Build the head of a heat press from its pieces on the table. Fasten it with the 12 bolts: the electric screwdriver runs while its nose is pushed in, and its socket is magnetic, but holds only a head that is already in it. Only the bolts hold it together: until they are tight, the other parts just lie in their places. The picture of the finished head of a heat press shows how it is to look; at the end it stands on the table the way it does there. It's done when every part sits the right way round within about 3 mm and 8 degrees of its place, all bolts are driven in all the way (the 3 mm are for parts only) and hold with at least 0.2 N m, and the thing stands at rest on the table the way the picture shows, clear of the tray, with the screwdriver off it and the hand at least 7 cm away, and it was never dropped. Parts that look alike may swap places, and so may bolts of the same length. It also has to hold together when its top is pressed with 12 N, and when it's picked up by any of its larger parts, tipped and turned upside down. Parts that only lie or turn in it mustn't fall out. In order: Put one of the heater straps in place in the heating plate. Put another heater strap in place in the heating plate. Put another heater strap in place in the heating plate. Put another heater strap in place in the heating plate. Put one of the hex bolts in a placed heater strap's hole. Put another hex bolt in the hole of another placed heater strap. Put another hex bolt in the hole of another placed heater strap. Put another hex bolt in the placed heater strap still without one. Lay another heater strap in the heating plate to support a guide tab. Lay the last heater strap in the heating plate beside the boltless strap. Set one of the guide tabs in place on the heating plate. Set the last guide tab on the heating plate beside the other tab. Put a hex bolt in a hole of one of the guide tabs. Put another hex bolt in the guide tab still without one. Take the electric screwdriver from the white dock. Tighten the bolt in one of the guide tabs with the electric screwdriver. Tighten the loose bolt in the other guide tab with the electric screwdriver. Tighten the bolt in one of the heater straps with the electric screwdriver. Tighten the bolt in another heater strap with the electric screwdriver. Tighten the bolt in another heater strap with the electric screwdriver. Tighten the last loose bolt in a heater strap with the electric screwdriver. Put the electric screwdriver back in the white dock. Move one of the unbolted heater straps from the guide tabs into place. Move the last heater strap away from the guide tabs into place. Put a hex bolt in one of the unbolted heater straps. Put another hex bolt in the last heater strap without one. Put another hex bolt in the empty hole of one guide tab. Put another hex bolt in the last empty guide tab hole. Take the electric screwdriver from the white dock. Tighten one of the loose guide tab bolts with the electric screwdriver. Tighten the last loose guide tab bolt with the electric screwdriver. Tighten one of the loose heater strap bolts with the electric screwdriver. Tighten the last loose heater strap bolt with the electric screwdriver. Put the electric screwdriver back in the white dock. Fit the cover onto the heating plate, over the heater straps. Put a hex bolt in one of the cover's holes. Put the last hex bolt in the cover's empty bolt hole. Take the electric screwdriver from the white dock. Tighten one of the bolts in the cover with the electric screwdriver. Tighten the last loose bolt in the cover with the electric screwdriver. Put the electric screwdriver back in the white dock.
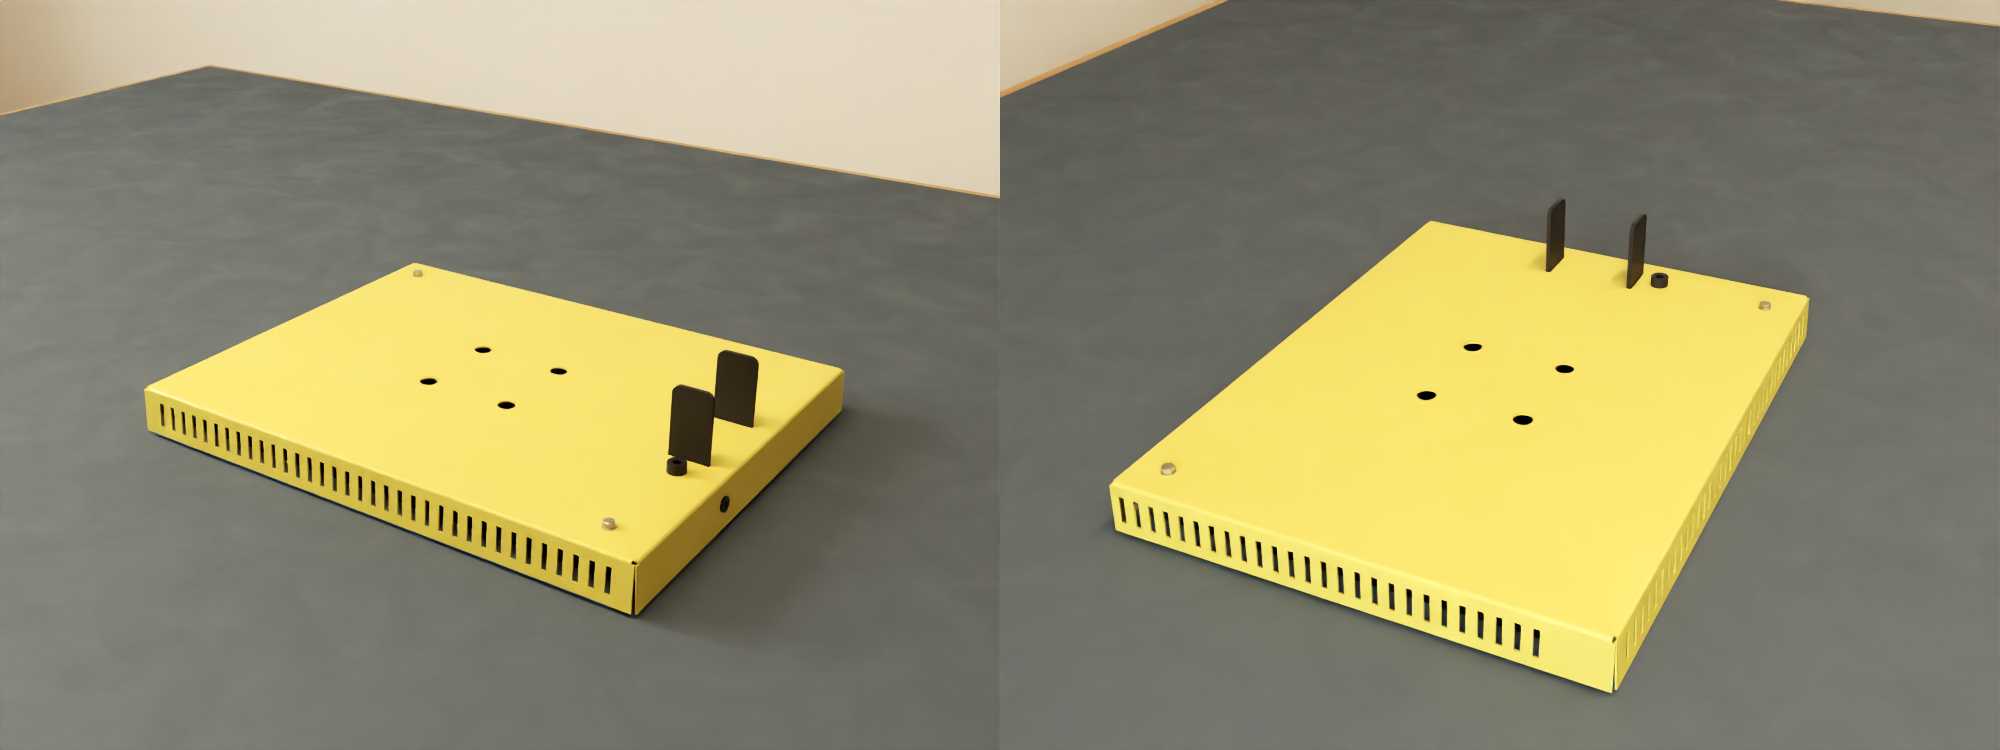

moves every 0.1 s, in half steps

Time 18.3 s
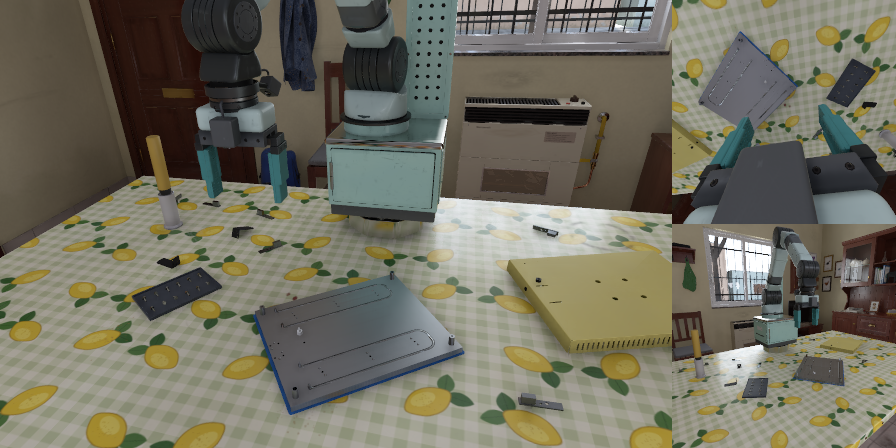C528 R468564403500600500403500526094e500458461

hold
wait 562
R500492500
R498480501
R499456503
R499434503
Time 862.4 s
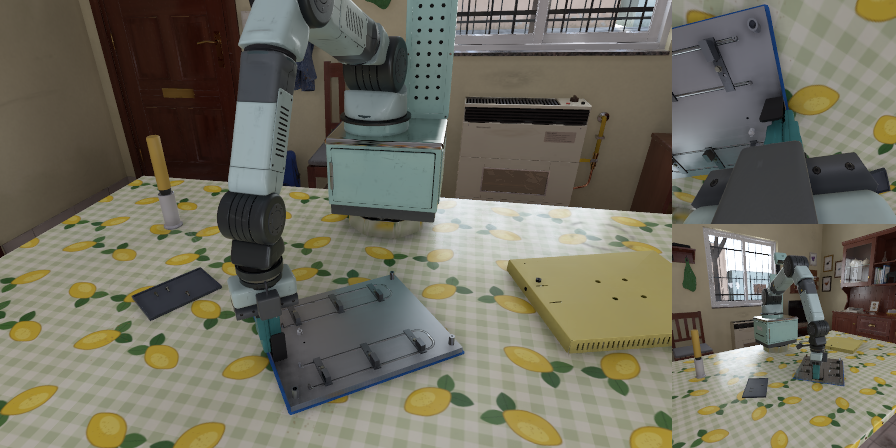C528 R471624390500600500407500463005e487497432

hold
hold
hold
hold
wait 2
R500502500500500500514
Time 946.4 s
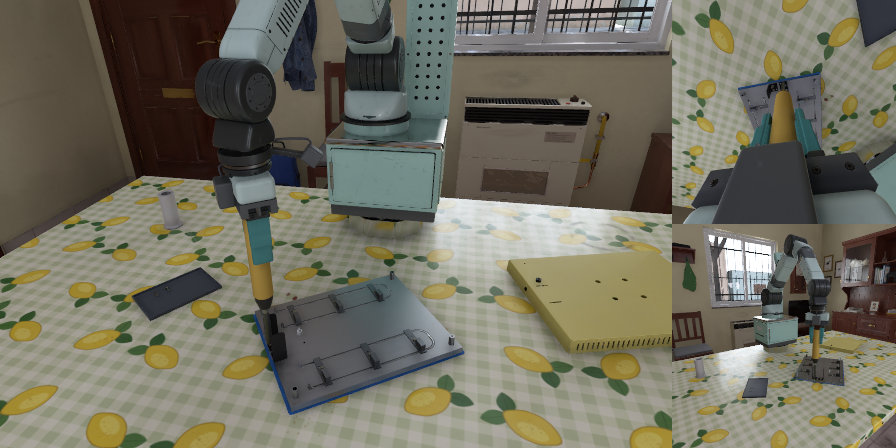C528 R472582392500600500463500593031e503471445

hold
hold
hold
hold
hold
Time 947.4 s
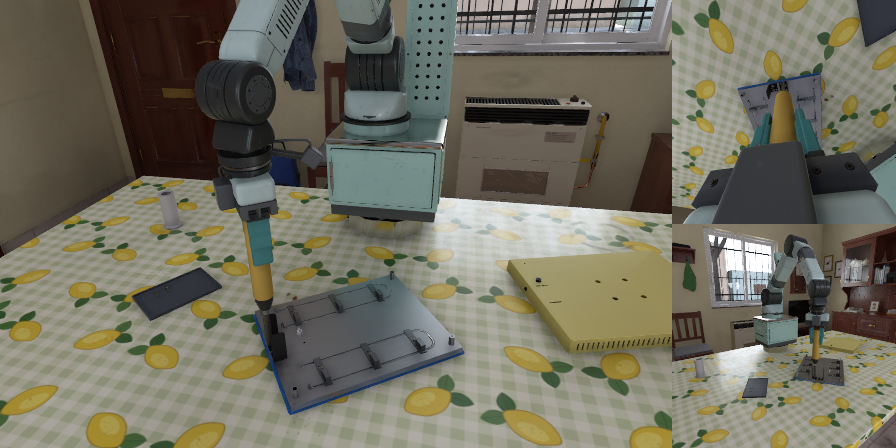C528 R471583392500600501463500593031e503471444

hold
R501508502
hold
hold
hold
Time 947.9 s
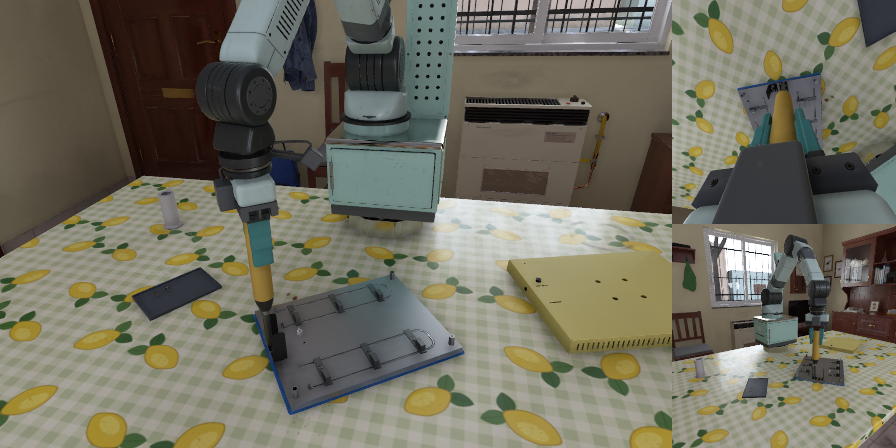C528 R472583392500600500463500593031e503471444

R500508500
hold
hold
R501508502
hold
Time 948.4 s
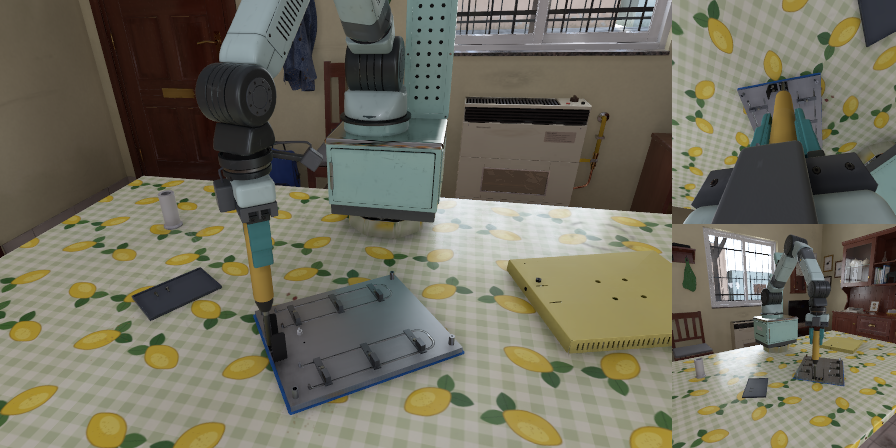C528 R472584392500600500463500593031e503471444

R501508502
hold
hold
R500510500
hold
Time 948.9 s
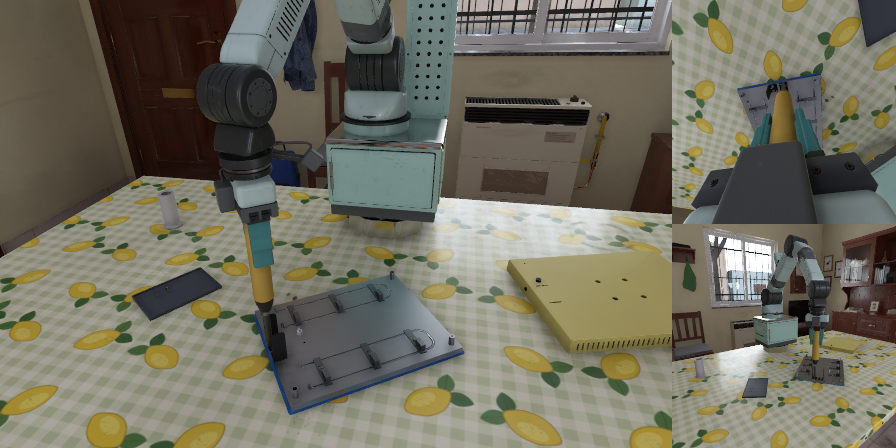C528 R472584392500600500463500593031e503471444

hold
hold
R501508502
hold
hold
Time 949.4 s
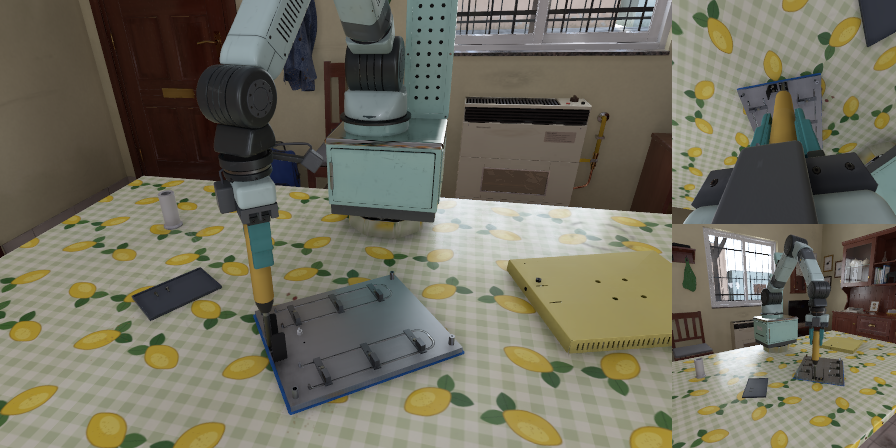C528 R472584392500600500462500592031e503471444

hold
hold
hold
hold
hold
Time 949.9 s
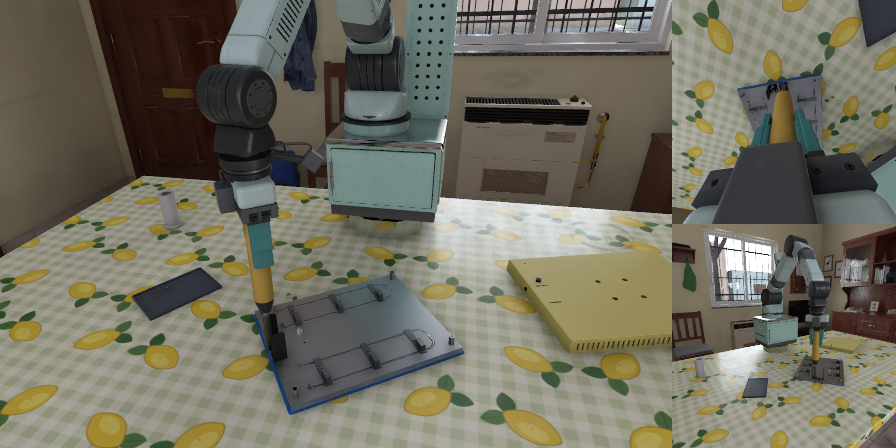C528 R472584392500600500463500593031e503471444

hold
hold
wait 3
R501506502
R503502501
R503496501
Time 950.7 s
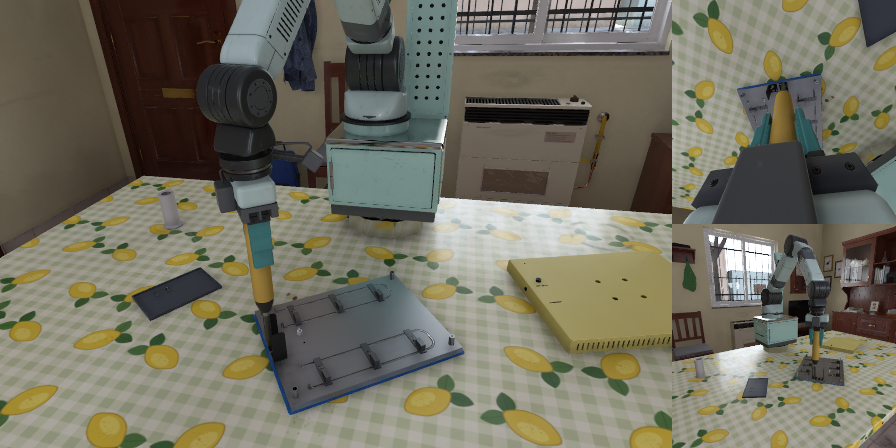C528 R472584392500600500463500593031e503471444

R500488500
R501470497
R503440492
R505422487
R505416481
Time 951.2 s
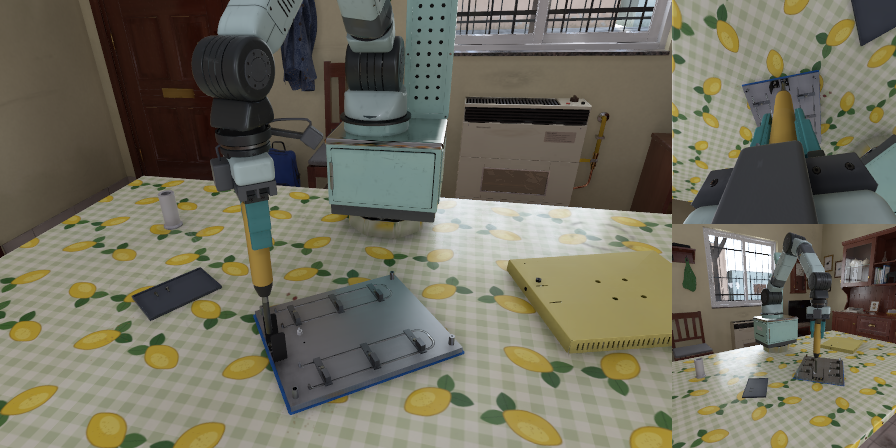C528 R472574390501600500463500593031e505467448

R507430477
R509460476
R510492478
R508516483
R504526489
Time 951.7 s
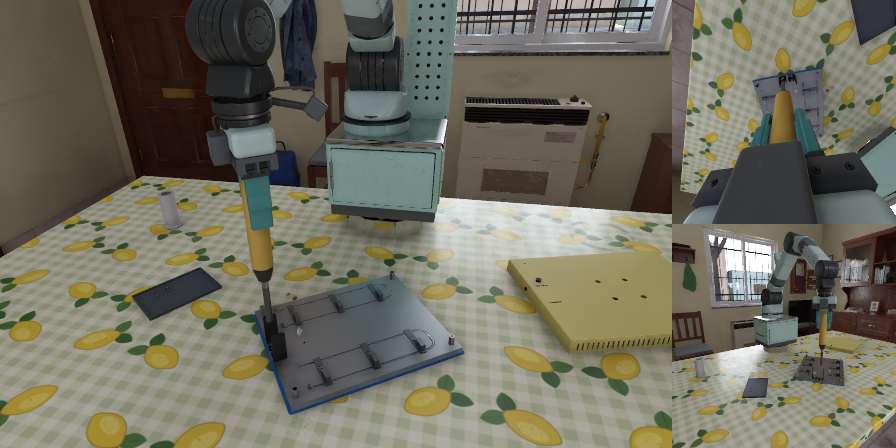C528 R474566385500600500463500593031e507467448

R501522497
R501512502
R501506502
R500504500
hold
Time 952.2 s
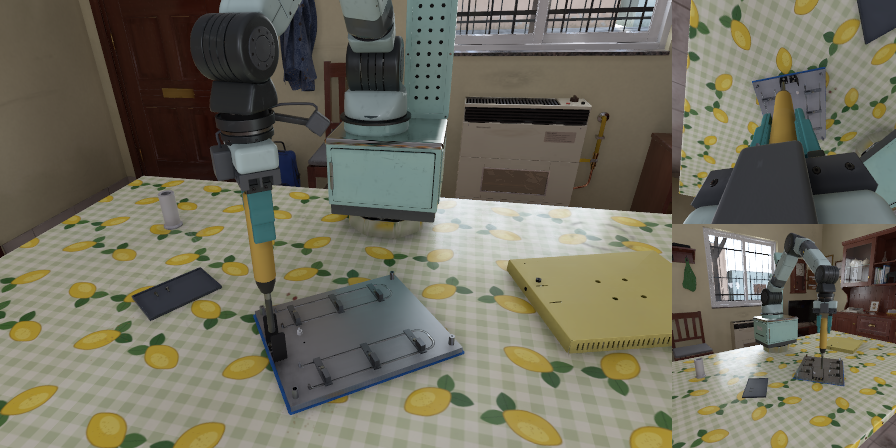C528 R475570385500600500463500593031e507468446

hold
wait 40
R500506500
R498516501
R500530500
R500538500
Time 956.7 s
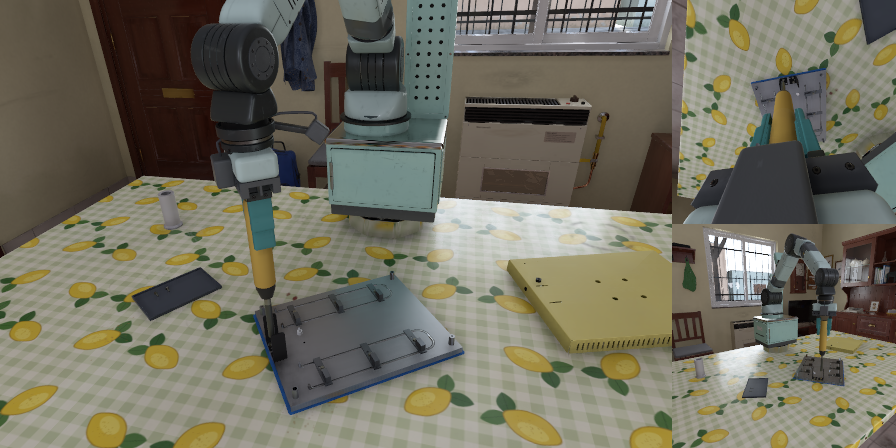C528 R474573385500600500463500593031e506469445

R500538500
R499530503
R501520502
R503514501
R502510499
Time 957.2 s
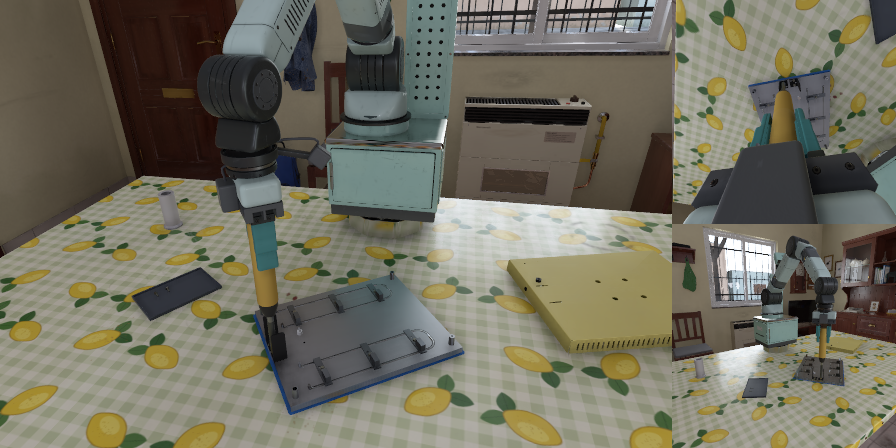C528 R474580385500600500463500593031e505473442

R500506500
R500504500
R500506500
hold
R500508500
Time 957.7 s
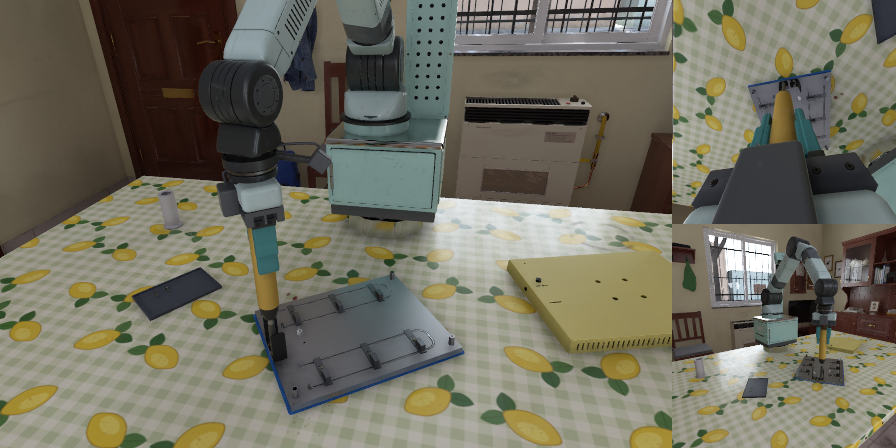C528 R474582385500600500463500593031e505473442

R498508501
R498508501
hold
hold
hold
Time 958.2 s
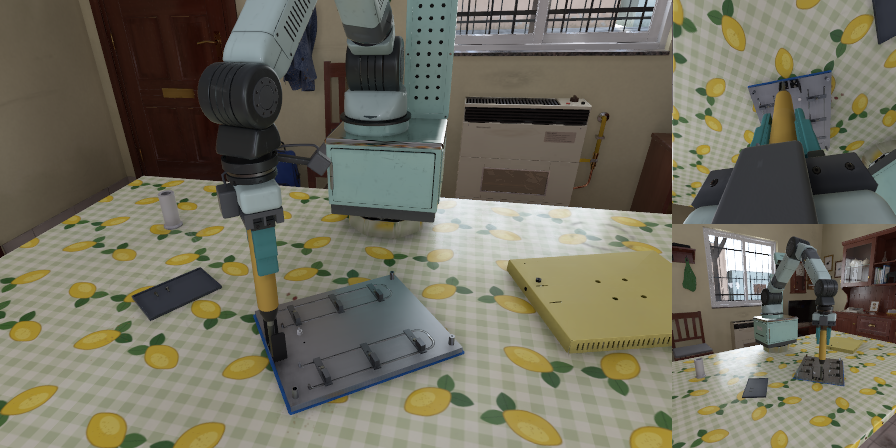C528 R474582385500600500463500593031e505473441

hold
hold
hold
R500506500
hold
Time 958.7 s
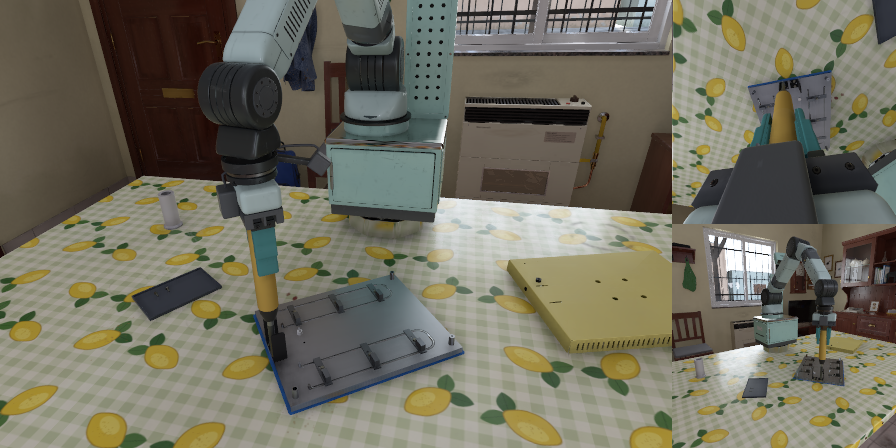C528 R474583385501600500463500593031e505474441

R500508500
R500510500
hold
hold
R501508502
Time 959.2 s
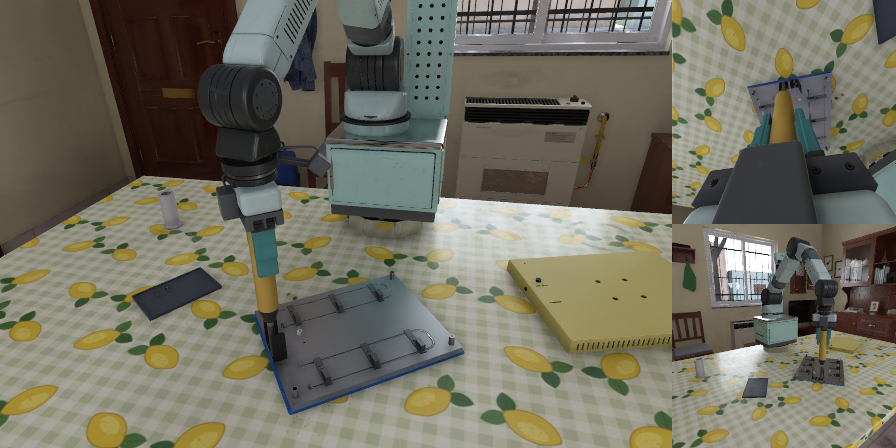C528 R474583385501600501463500593031e505474441

hold
hold
R500510500
hold
hold
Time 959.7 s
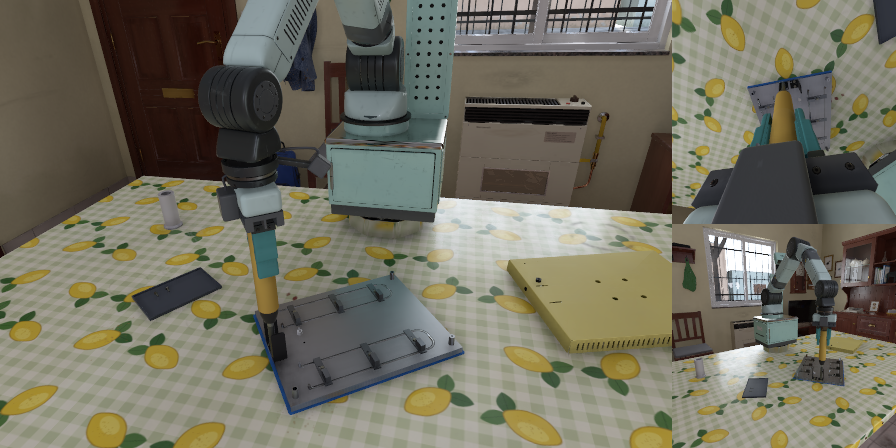C528 R474583385500600501463500593031e505474441

hold
R501510502
hold
hold
hold
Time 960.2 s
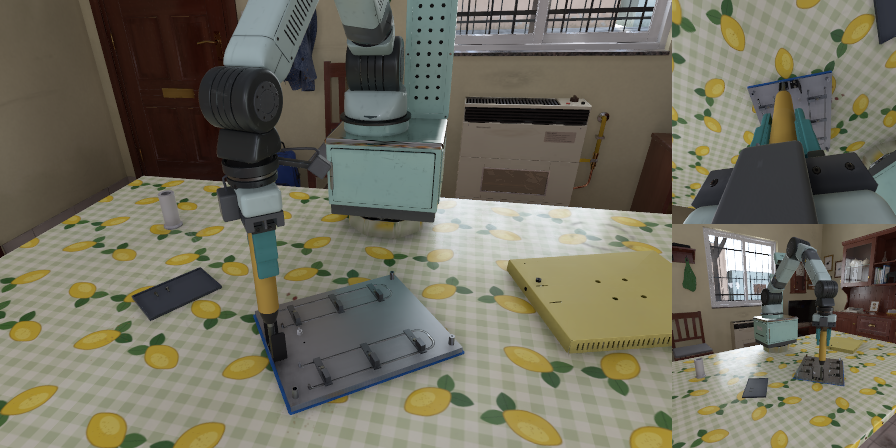C528 R474584385500600500463500593031e505474441

hold
hold
R500510500
hold
hold
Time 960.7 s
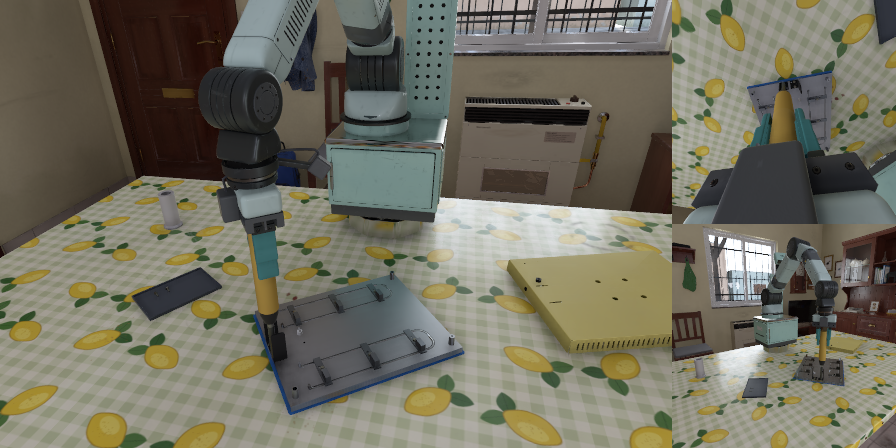C528 R474584385500600501463500593031e505474441

hold
hold
hold
hold
hold
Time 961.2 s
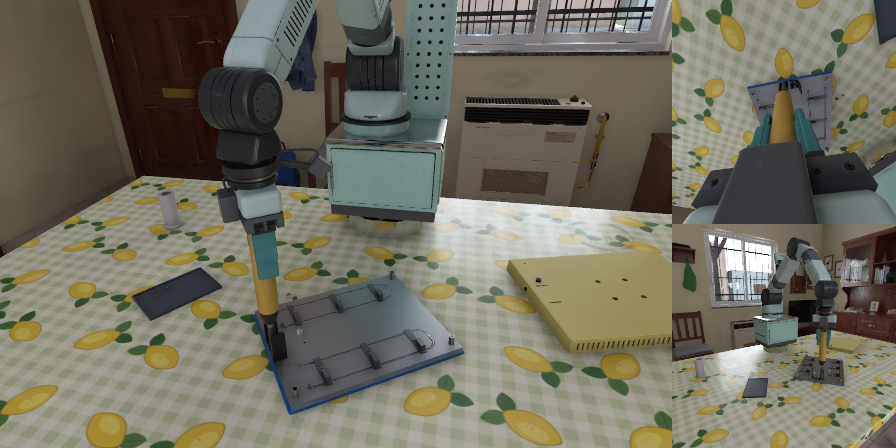C528 R474584385500600501463500593031e505474441

hold
hold
hold
hold
hold
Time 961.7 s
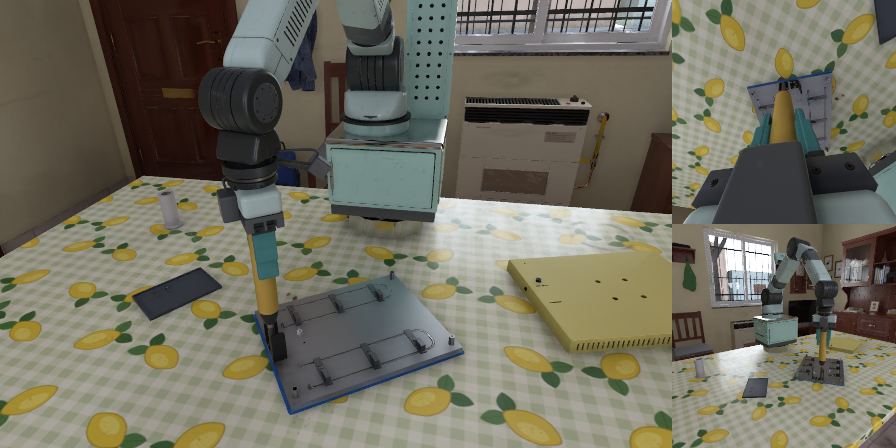C528 R474584385500600501463500593031e505474441

hold
R501510502
hold
hold
hold
hold
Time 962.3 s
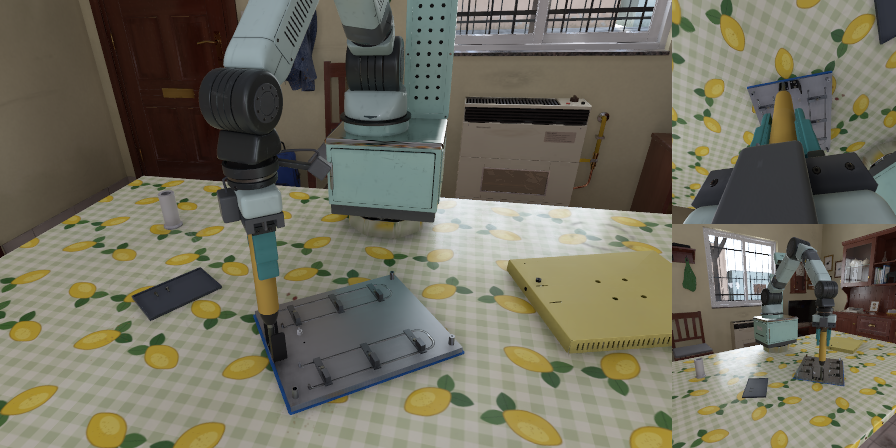C528 R474584385500600500463500593031e505474441

hold
hold
hold
hold
hold
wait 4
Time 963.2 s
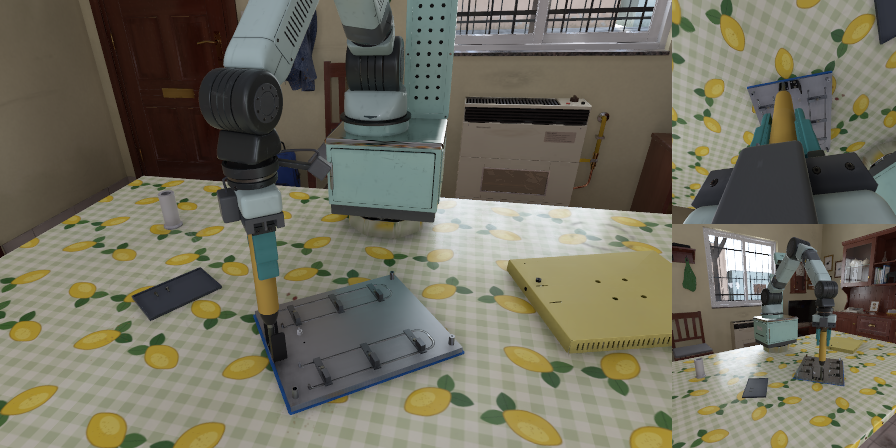C528 R474584385500600500463500593031e505474441

hold
hold
R501504502
R501498502
R501486502
R504472500
